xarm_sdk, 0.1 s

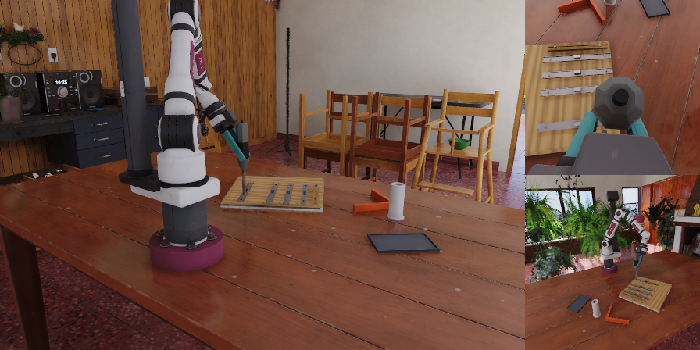R 331 109 161, 19 -52 -83, -94 -34 0, 34. Camera -596 -710 457, 75 60 -28, 63 -78 -1
arm.set_servo_cartesian([331.4, 108.5, 160.7, 180.0, -33.7, -69.9])
arm.set_gripper_position(361)

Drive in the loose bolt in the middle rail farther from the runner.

arm.set_servo_cartesian([348.6, 75.1, 162.0, 180.0, -33.8, -69.9])
arm.set_gripper_position(214)
